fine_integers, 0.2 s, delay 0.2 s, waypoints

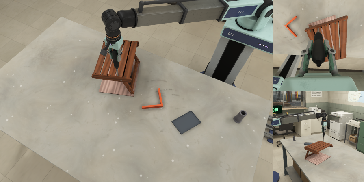R 776 -529 353, 0 0 -100, 12 -99 0, 30. Base. Camera 1379 -60 1177, -48 -27 -83, -50 87 0
77602,-52930,35252,31346,1891,-69,2971,0,0,0

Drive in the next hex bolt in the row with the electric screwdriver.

77601,-52929,34749,31390,1821,3,1918,2,-54,-1
